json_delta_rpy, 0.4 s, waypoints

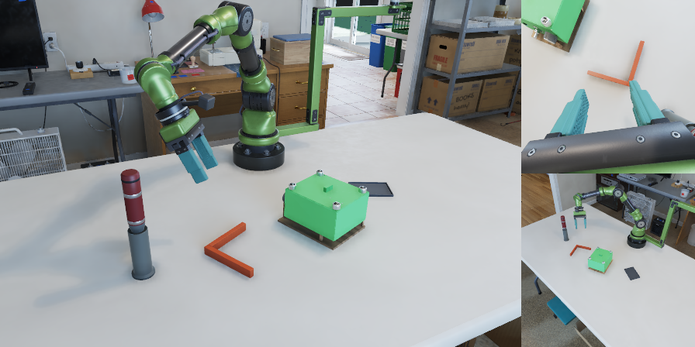R 368 -300 186, 27 37 -89, 80 -60 -1, 60. Camera 1163 -548 581, -81 39 -44, 43 90 1

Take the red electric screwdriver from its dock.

{"arm": {"position": {"x": -6.5, "y": -59.8, "z": -4.2}, "rotation": {"roll": 16.8, "pitch": -12.7, "yaw": -15.9}}}
